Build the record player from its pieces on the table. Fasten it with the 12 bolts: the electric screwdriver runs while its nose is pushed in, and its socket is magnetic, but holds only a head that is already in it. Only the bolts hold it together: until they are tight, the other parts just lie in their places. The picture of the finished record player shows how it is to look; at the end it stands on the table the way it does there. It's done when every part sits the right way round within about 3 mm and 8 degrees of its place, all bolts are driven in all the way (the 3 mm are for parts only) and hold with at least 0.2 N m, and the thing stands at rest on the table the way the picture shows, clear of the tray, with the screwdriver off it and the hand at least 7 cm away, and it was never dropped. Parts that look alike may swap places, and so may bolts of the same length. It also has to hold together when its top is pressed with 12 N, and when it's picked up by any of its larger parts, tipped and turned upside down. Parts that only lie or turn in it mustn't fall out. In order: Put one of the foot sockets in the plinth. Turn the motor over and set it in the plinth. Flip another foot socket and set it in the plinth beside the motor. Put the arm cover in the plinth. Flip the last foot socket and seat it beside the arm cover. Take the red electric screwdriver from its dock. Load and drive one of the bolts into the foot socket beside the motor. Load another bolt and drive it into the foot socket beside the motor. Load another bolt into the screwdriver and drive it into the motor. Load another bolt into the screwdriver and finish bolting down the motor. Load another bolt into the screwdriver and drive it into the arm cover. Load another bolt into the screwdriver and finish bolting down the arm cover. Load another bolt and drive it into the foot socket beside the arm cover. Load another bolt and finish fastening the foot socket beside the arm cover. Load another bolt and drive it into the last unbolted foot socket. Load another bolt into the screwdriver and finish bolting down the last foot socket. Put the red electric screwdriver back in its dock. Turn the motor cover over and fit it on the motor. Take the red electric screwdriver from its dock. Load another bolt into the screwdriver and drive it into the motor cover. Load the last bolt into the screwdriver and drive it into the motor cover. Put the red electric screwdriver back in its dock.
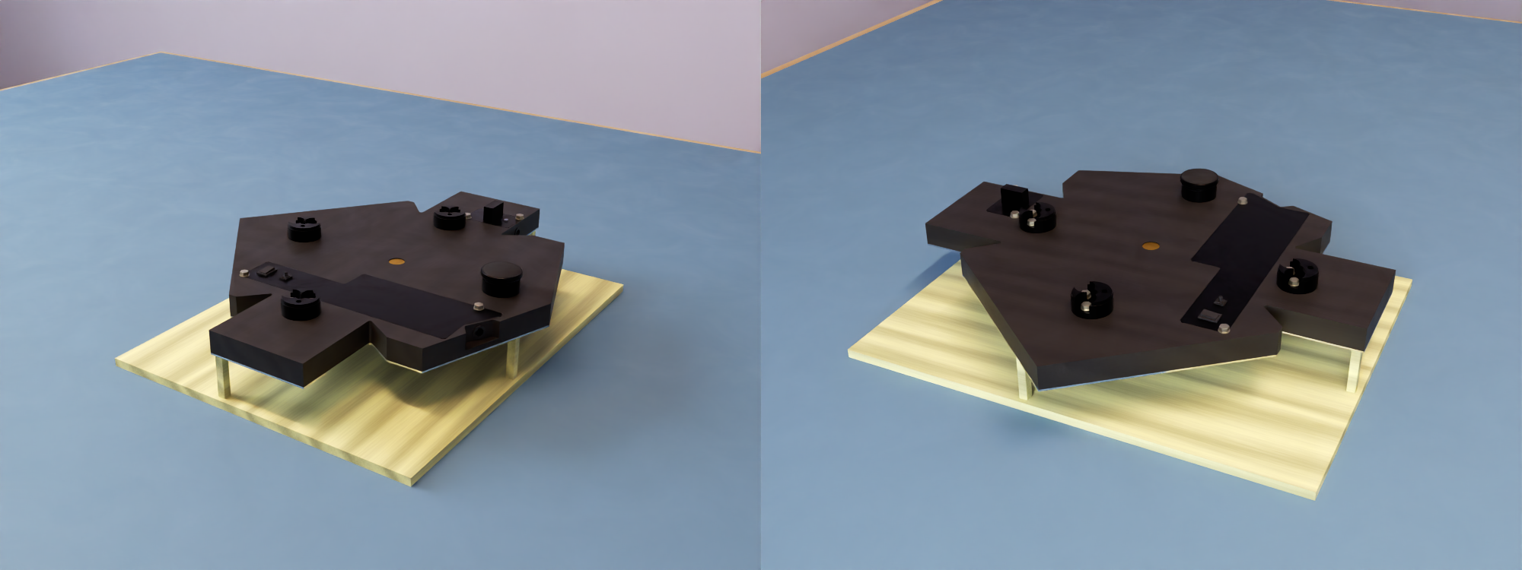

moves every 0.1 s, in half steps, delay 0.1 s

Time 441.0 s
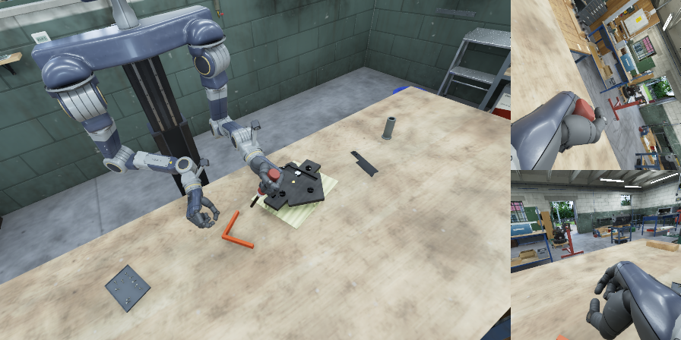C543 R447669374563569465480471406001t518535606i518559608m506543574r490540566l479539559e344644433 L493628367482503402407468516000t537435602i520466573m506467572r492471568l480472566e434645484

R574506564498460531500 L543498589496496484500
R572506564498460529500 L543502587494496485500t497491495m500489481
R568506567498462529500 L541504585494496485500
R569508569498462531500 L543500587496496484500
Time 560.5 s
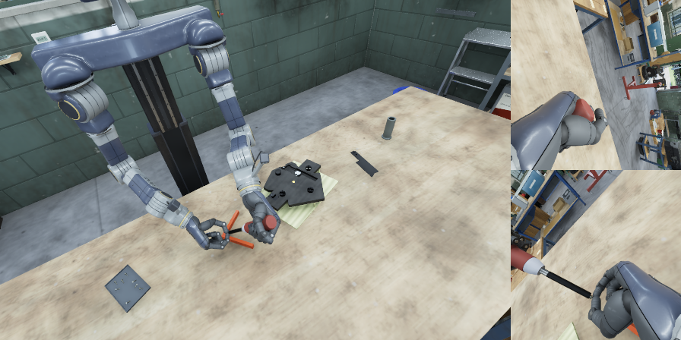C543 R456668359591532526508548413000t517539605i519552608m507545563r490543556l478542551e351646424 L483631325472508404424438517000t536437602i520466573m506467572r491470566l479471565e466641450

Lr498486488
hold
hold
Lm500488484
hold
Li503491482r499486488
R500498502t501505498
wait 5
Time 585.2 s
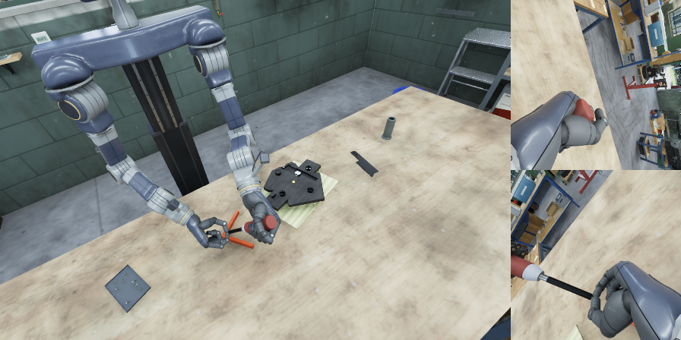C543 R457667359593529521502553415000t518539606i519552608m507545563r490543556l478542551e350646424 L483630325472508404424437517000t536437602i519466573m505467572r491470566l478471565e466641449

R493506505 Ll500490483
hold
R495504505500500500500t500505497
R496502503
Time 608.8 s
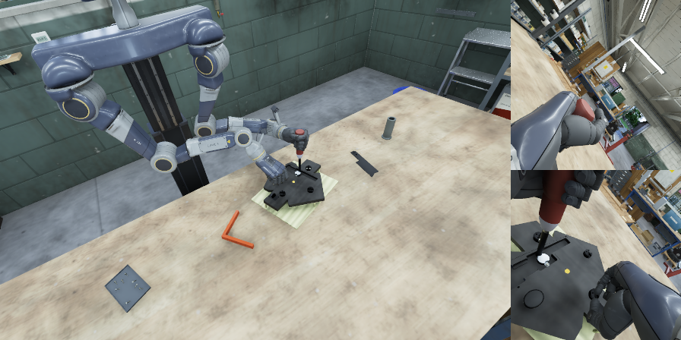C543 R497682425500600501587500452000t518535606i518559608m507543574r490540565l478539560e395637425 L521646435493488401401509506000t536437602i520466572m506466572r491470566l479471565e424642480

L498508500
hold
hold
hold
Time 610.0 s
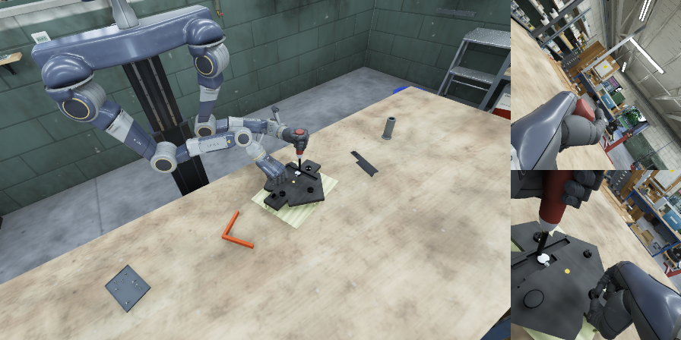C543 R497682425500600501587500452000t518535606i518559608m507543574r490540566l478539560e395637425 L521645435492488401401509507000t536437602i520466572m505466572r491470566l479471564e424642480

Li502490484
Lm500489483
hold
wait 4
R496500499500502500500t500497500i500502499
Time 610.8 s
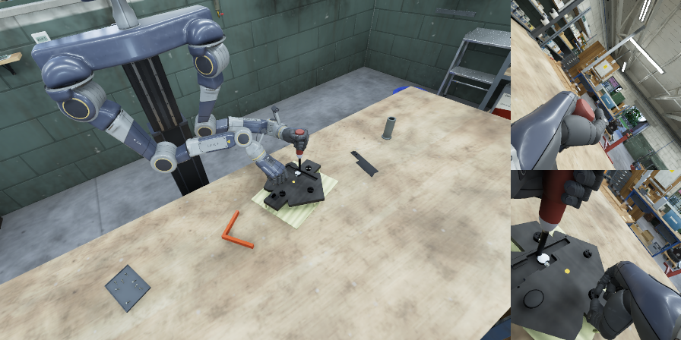C543 R497682425500600501587500452000t518535606i518559608m507543574r490540566l478539560e395637425 L521645435492487401401509507000t536437602i520466572m505466572r491470566l479471564e424642480

R485498492500506500500
R471498484498510498500i500502500
R454500474498516498500 Lm501489483
R438500465499524496500
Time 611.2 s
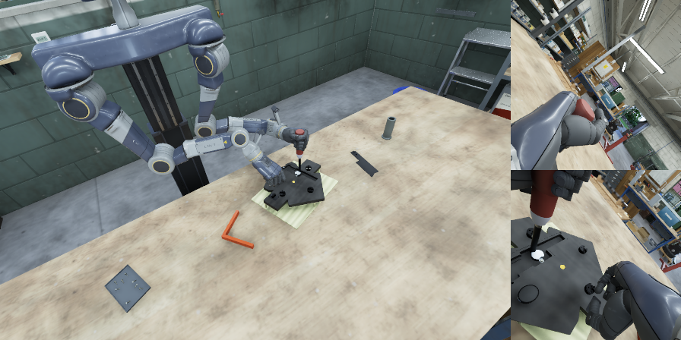C543 R491681422501600500583499445004t518533606i518561608m507543574r490540566l478539560e390640424 L521645435492487401401509507000t536437602i520466572m505466572r491470566l479471564e424642480

R426500452497530496500
R419502443497534496500
R415502442497536496500 Lm500489483
R411502444497536496500 Lr499486488
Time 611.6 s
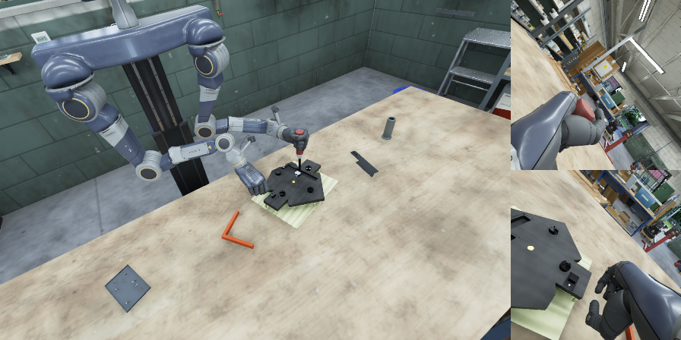C543 R473682410505600498567496426004t518533606i518561608m507543574r490540565l478539560e375645422 L521646435492488401401509507000t536437602i520466572m506466572r491470566l479471564e424642480

R412502448497534496500 L498508500
R412502448495534497500
R413498446495536497500 Li502490485
R413494444498536498500
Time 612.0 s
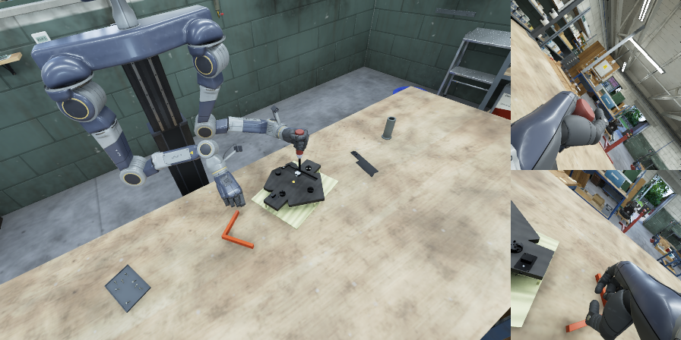C543 R454681398507600494545492411004t518533606i518561608m507543574r490540566l478539560e360647420 L521646435492488401401510507000t536437602i520466572m506466572r491470566l479471564e424642480

R413494446498534498500
R411496446497534496500
R413502448497534496500
R413504446497536496500
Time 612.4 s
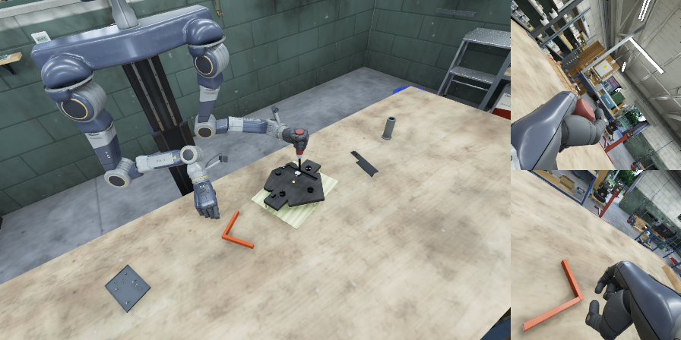C543 R434681385508599491520489403004t518533606i518561608m507543574r490540566l478539560e347646419 L521646435492488401401510507000t536437602i520466573m506466572r491470566l479471564e424642480

R411504446497536496500
R409502447497534496500e445486500
R410502449497534496500
R412502450497534496500 Lr498487488
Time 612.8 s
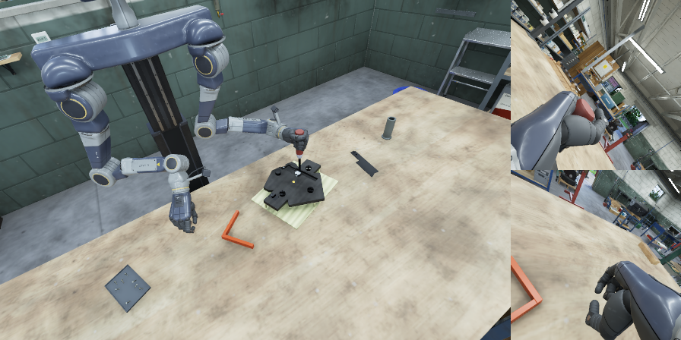C543 R415681373509599487493488401004t518533606i518561608m507543574r490540566l478539560e334643420 L521646435492488401401510507000t536437602i520466573m506466572r491470566l479471564e424642480

R413502448495536497500
R417504447495536497500
R422506451497538496500e484492514
R429506454497544496500
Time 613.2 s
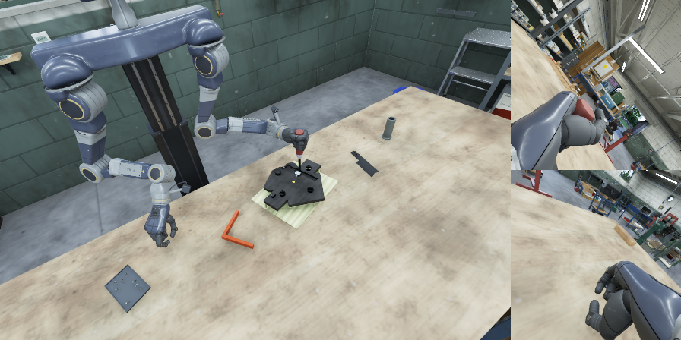C543 R396682362508598483465486407004t518533606i518561608m507543574r490540566l478539560e327640424 L521646435492488401401510507000t536437602i520466573m506466572r491470566l479471564e424642480

R440512460497550494500
R448520465495556495500 Lm499489483
R455526470495560495500
R460530476495562493500
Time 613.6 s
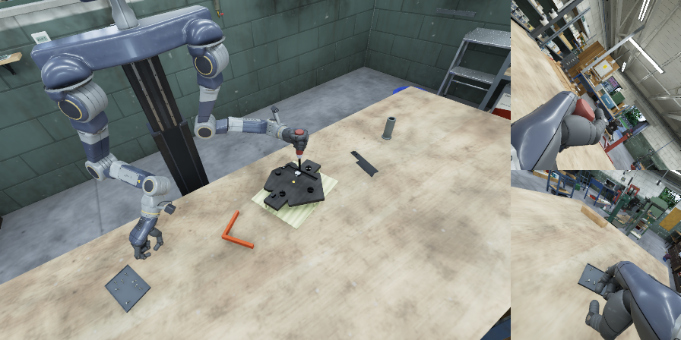C543 R383686353504597477430487430004t518533606i518561608m507543574r490540566l478539560e334642427 L521646435492488401401510507000t536437602i520466573m505466572r491470566l479471564e424642480

R465530479495564493500
R467528479495564493500
R464528477495564493500 Lm500489483
R462530477495564493500
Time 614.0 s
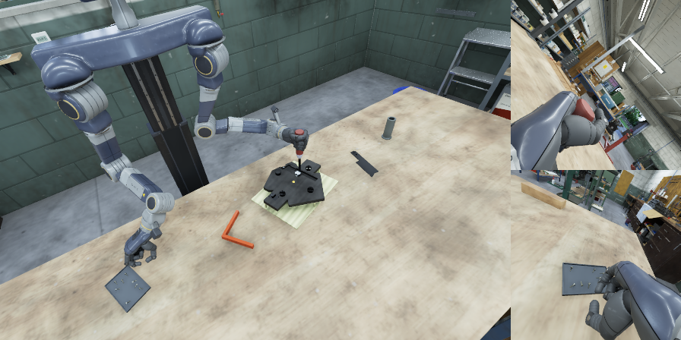C543 R375693348498596473404490472004t518533606i518561608m507543574r490540566l478539560e348646426 L521646435492488401401510507000t536437602i520466573m505466572r491470566l479471564e424642480

R462528477497564492500 Li501490485r499487487
R465526479497560492500
R469526480495554493500
R474524486497544494500
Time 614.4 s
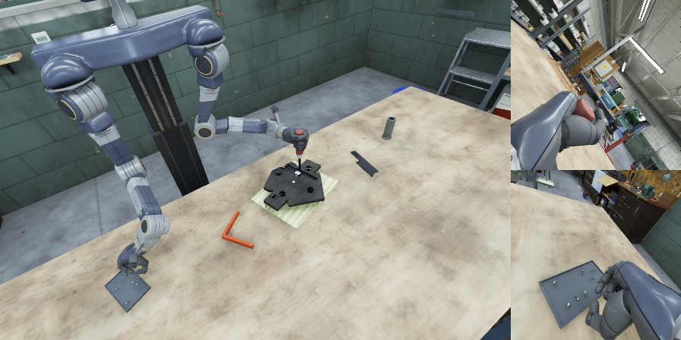C543 R367700343491596473402496518004t518533606i518561608m507543574r490540566l478539560e362647420 L521646435492488401401510507000t536437602i519466573m505466572r491470566l479471564e424642480

R480516489497532496500 Lm501489483
R487508494498520498500 Li502490485
hold
hold
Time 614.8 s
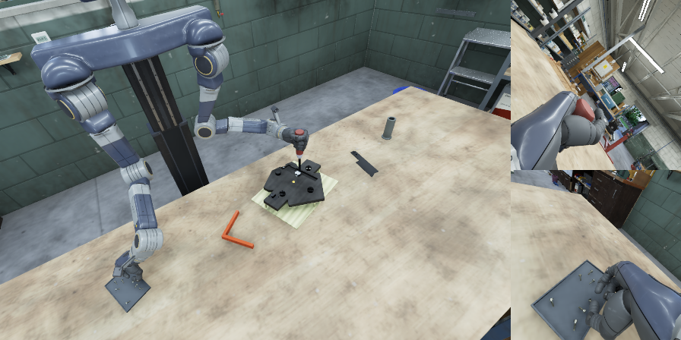C543 R363702341488596473406498534004t518533606i518561608m507543574r490540566l478539560e367646417 L521646435492488401401510507000t536437602i519466573m506466572r491470566l479471564e424642480

R500498500 Lr499486488
hold
hold
hold
Lm500489482
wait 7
Lr498487488
hold
hold
hold
Lm499489483
R500502502
R502508502 Li502490485
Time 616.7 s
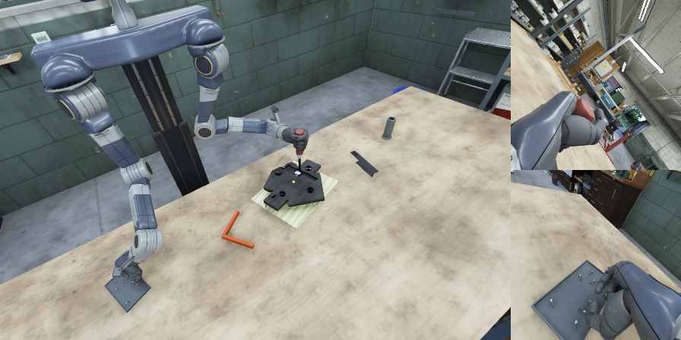C543 R363702341488596473406498534004t518533606i518561608m507543574r490540565l478539560e367646417 L521646435492488401401510507000t536437602i519466573m505467572r491470566l479471564e424642480

R505516503 Lm500489483
R504522501
R504524501
R502516502
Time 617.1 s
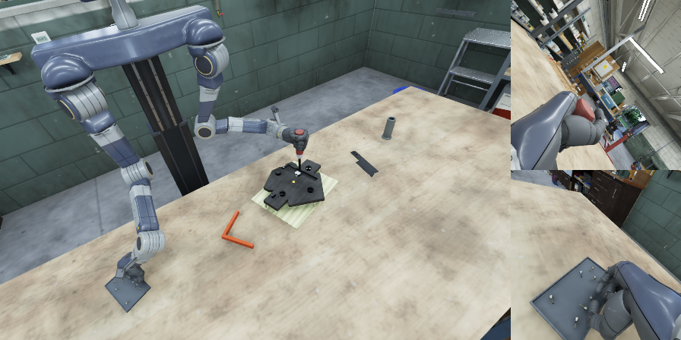C543 R364706341488596473406498534004t518533606i518561608m507543574r490540566l478539560e368646417 L521646435492488401401510507000t536437602i519466573m505467572r491470566l479471564e424642480

R500508500
hold
hold
R500502502
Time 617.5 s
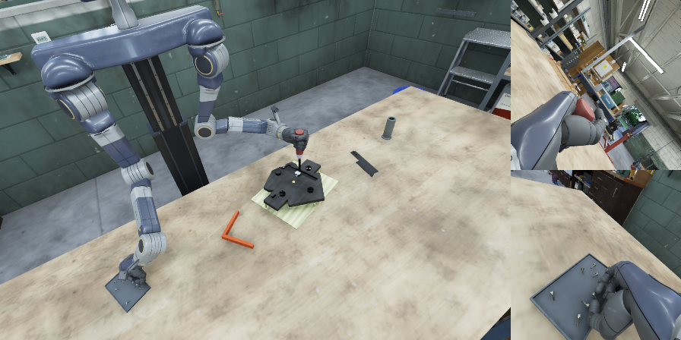C543 R364708341489596473406498534004t518533606i518561608m507543574r490540565l478539560e368646416 L521646435492488401401510507000t536437602i520466573m506467572r491470566l479471564e424642480

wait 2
Rt499500501
Lr499486488
Li503490486m501489483
R500504500
Rt499501501i500498500
R498506502t500504501i501495500 Lt498498499
Lm500489483
Ri501495500
Ri500495500 Li502490485
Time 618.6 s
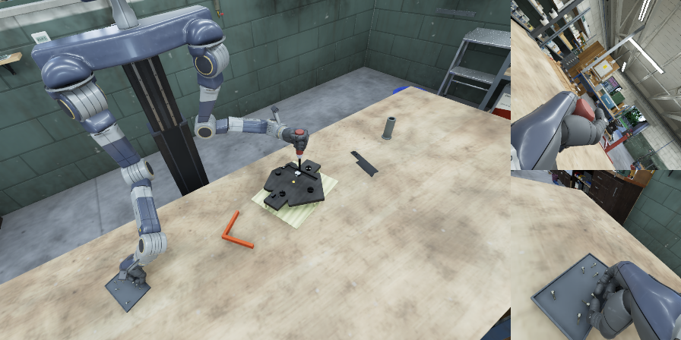C543 R365708341489596473406499534000t518537606i519556608m507543574r490540566l478539560e368646416 L521646435492488401401510507000t536437602i520466573m506467572r491470566l479471564e424642480

Ri500495500
Rt499502500
hold
Rt499503500
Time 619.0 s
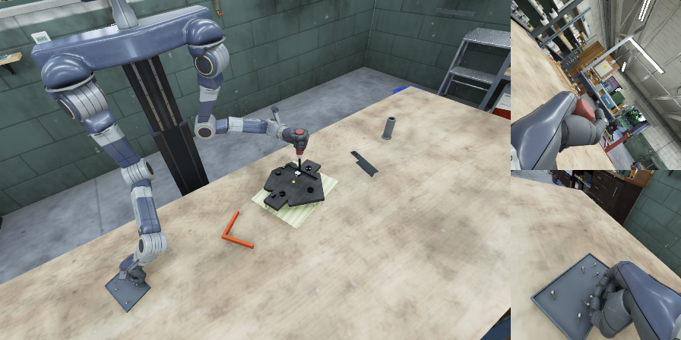C543 R364708341489596473406498534000t518538606i519552608m507543574r490540566l478539560e368646416 L521646435492488401401510507000t536437602i520466573m506467572r491470566l479471564e424642480

Rt499500500i500498499
Rt500503499i501496498m500500498r500501498l500500498
Rt500503498i501495497m500500497r500500497l501500497
Rt500504498m500500497
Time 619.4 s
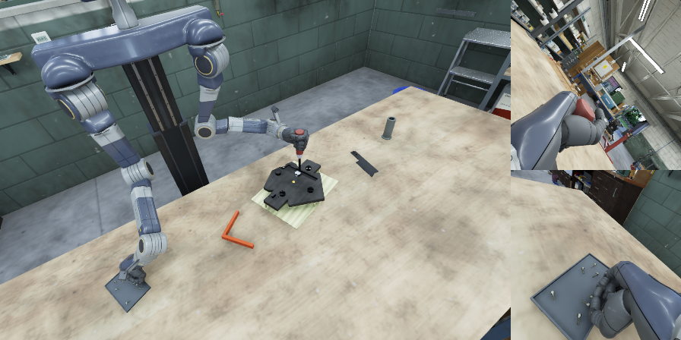C543 R364708341488596473406498534000t518538606i519551608m507543573r490541565l478540559e368646416 L521646435492488401401510507000t536437602i520466573m506467572r491470566l479471564e424642480

Rm500500497r500500497l501501497 Li501490485
Rm500500497r500500497 Lm499489483
Rm500500497l500500498
Rm500500497r500500497l500500498 Lr498487488
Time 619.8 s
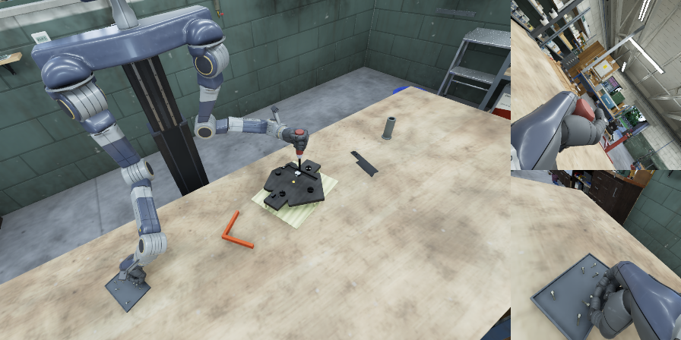C543 R364708341488596473406498534000t518538605i519551607m507543569r491540561l479540555e368646416 L521646435492488401401510507000t536437602i519466573m505467572r491470566l479471564e424642480

R498502502m500500497l500500498
R498498502m500500497r499501497l500501498
R498492502m500500497l500501498
R500488502m500501498l500501498
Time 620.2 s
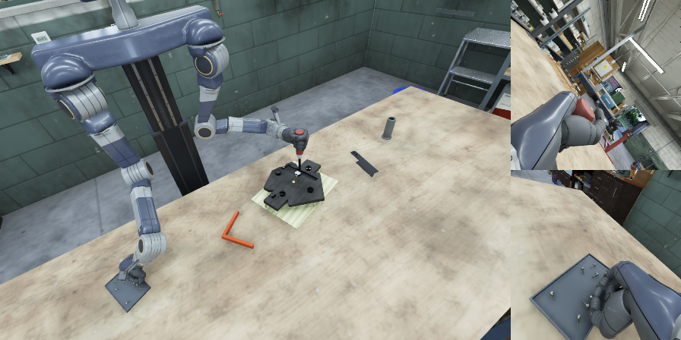C543 R364707341488596473406498534000t518538606i519551607m507543565r490541558l479541553e368646417 L521646435492488401401510507000t536437602i519466573m505467572r491470566l479471564e424642480

R502488502m500501498r500501499 Lm500489483
R500492502 Li502490485
Rm500501499r500501499 L500510502
Rr500501499
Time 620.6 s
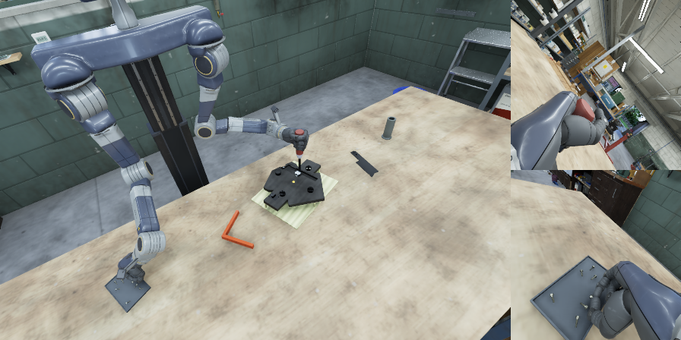C543 R364706341488596473406498534000t518538606i519551607m507545563r490542556l478541551e368646417 L521646435492488401401510507000t536437602i519466573m505467572r491470566l479471564e424642480

hold
Rr500501499 Lm501489484
hold
hold
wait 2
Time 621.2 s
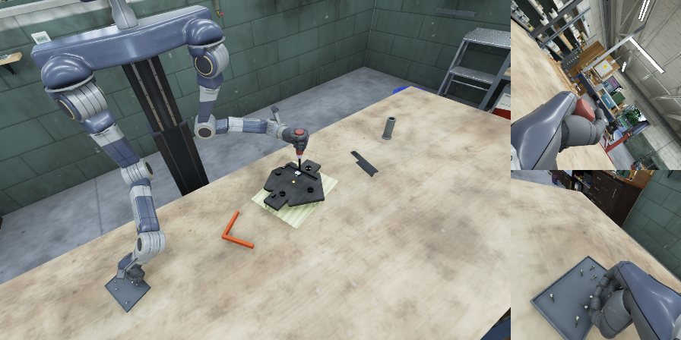C543 R364706341488596473406498534000t518538606i519551607m507545563r490543556l478541551e368646417 L521646435492488401401510507000t536437602i519466573m506466572r491470566l479471564e424642480

hold
hold
hold
Lm500489483
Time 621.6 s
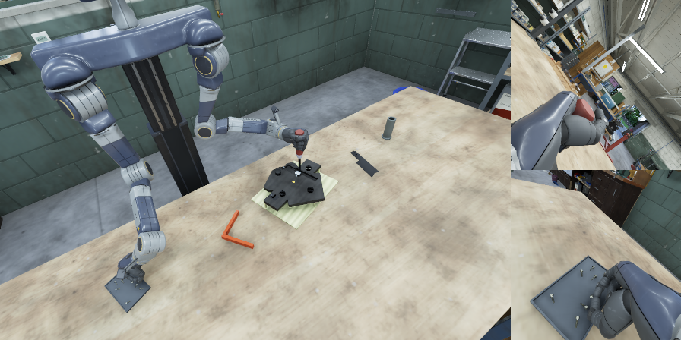C543 R364706341488596473406498534000t518538606i519551607m507545563r490543556l478541551e368646417 L521646435492488401401510507000t536437602i519466573m506466572r491470566l479471564e424642480

hold
Lr499486488
hold
hold
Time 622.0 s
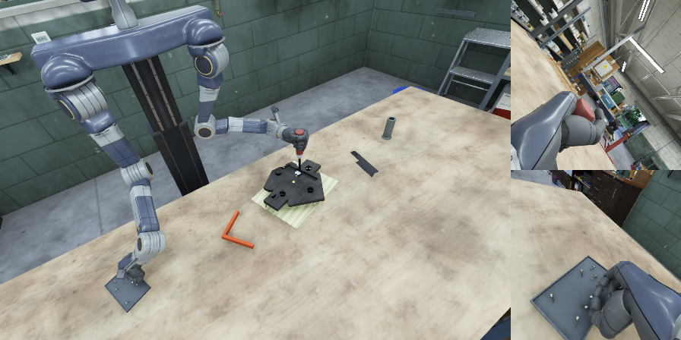C543 R364706341488596473406498534000t518538606i519551607m507545563r490543556l478541551e368646417 L521646435492488401401510507000t536437602i519466573m506466572r491470566l479471564e424642480

hold
hold
hold
hold
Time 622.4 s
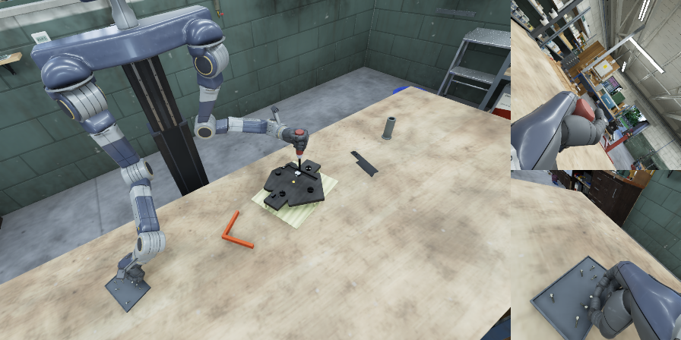C543 R364706341488596473406498534000t518538606i519551607m507545563r490543556l478541551e368646417 L521646435492488401401510507000t536437602i519466573m506466572r491470566l479471564e424642480

hold
Lm499489483
hold
hold
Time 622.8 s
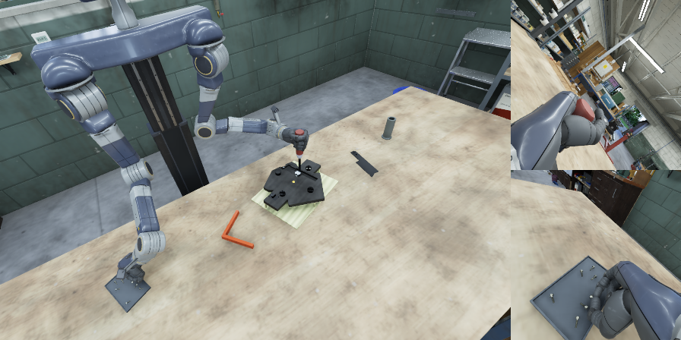C543 R364706341488596473406498534000t518538606i519551607m507545563r490543556l478541551e368646417 L521646435492488401401510507000t536437602i519466573m505466572r491470566l479471564e424642480

hold
hold
hold
Lm500489483
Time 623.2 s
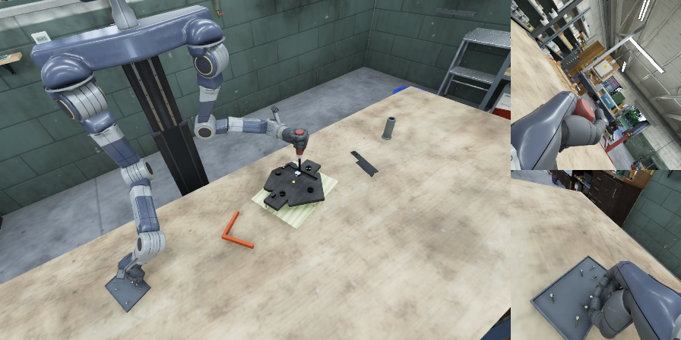C543 R364706341488596473406498534000t518538606i519551607m507545563r490543556l478541551e368646417 L521646435492488401401510507000t536437602i519466573m505466572r491470566l479471564e424642480

hold
hold
hold
hold
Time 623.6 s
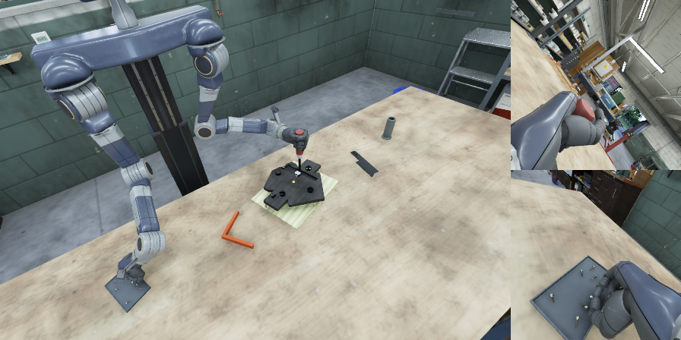C543 R364706341488596473406498534000t518538606i519551607m507545563r490543556l478541551e368646417 L521646435492488401401510507000t536437602i519466573m505466572r491470566l479471564e424642480

hold
hold
hold
Lm501489483r498487488
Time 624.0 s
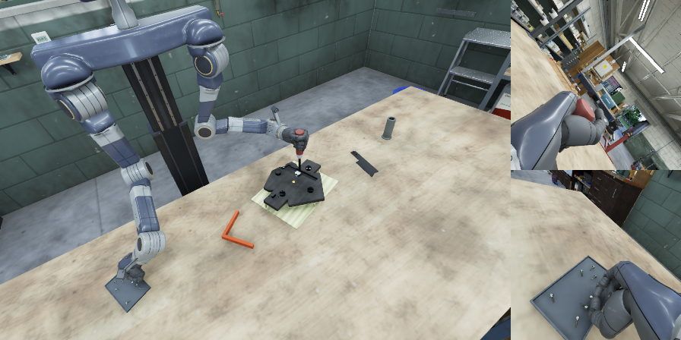C543 R364706341488596473406498534000t518538606i519551607m507545563r490543556l478541551e368646417 L521646435492488401401510507000t536437602i519466573m505466572r491470566l479471564e424642480

hold
hold
hold
Ll499490483
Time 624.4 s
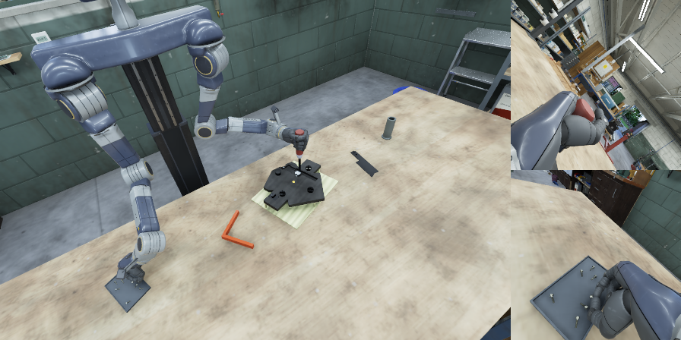C543 R364706341488596473406498534000t518538606i519551607m507545563r490543556l478541551e368646417 L521646435492488401401510507000t536437602i519466573m506466572r491470566l479471564e424642480

hold
Lm500489483
hold
hold
hold
hold
Ll500490483
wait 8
Lm499489483
hold
hold
hold
hold
Lm500489483r499486488l500490482
Rt501505498
hold
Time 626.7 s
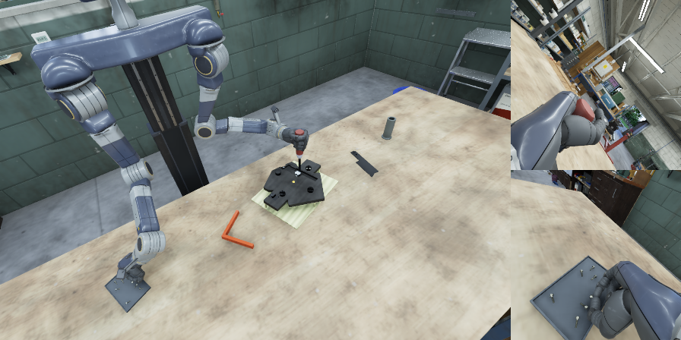C543 R364706341488596473406498534000t518538606i519551607m507545563r490543556l478541551e368646417 L521646435492488401401510507000t536437602i519466573m505466572r491470566l479471564e424642480

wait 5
Lm501489483
hold
hold
hold
hold
Lm500489483
hold
Li503490484l500490483
hold
L501508504
R502492502 L501506504
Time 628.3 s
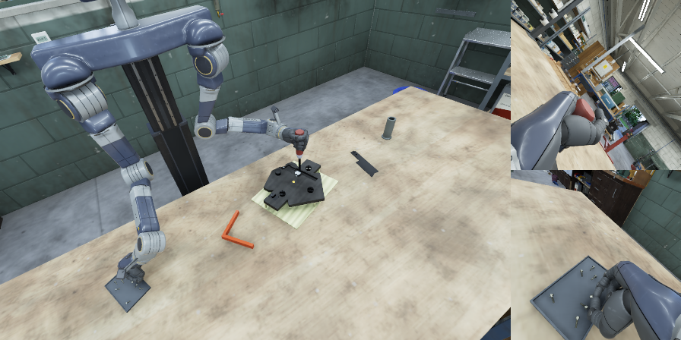C543 R364706341488596473406498534000t518538606i519551608m507545563r490543556l478541551e368646417 L521646435492488401401510507000t536437602i520466572m506467572r491470566l479471564e424642480

R502480502498498500500 L501502504
R507468503496492499500 L499492504498500500500i502490485
R509458507493488497500 L499478504500500500500
R514454510490480498500 L495464497500502502500
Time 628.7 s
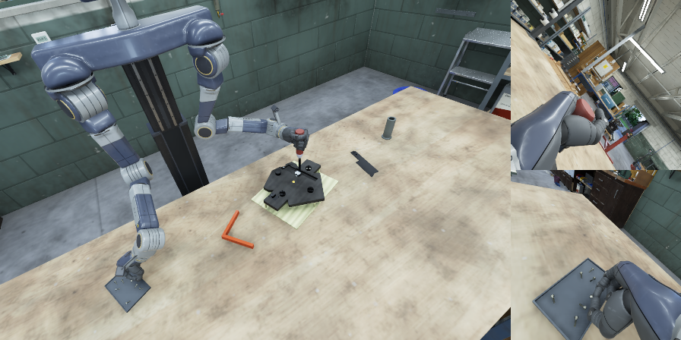C543 R365701341490595471405499530000t518538606i519551608m507545563r490543556l478541551e364647419 L521645435492488401401509507000t536437602i520466572m506467572r491470566l479471564e423642480

R520456511485470496500 L492448485501504504500m500489483
R522462511483464492500 L483452464501510508500
R526466510481460493500 L473462441502514512500
R530468510481458493500 L468474422501518518500
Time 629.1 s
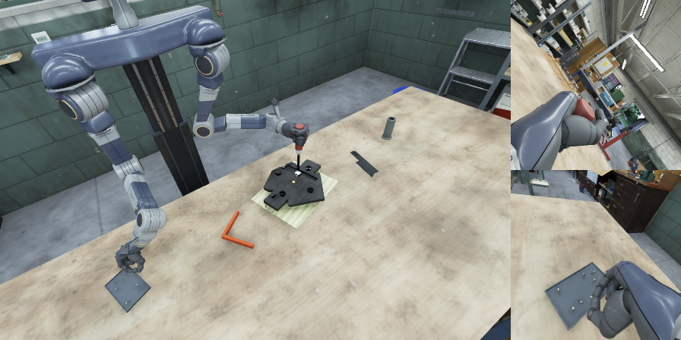C543 R371691343502591459400506507000t518538606i519551608m507545563r490543556l478541551e350646426 L518635430487488402401504512000t536437602i520466572m506467572r491470566l479471564e422641482

R530470512481458493500 L465482414501522520500r498487488
R532472513481460493500 L463486411501524520500
R537476515481462493500 L460488409503524522500
R541482516483466492500 L458490409503524522500i501490485
